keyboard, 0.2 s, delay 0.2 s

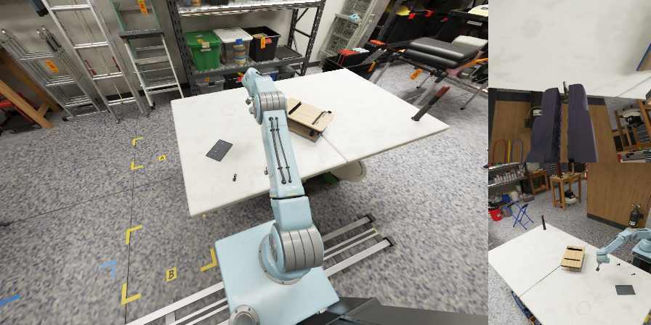R 109 534 744, 37 90 -23, 56 -2 83, 7. Base. Camera 696, 0 78 62, 100 0 0

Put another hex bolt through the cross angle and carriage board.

B 0 -40 0.1
